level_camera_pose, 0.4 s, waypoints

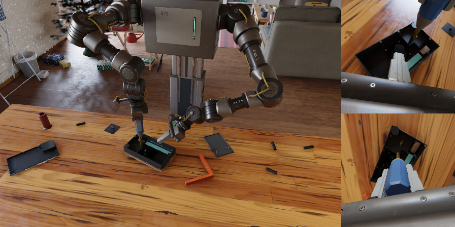R -154 718 823, -1 100 0, -13 0 99, 34. L -60 791 800, -78 62 -12, -15 0 99, 0. Base. Camera 892, -1 62 78, 100 2 0
R462680456499600500487500599034 L485698450422562488485500599000 B500500500

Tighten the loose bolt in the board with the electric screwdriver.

R461681456500600500487500599000
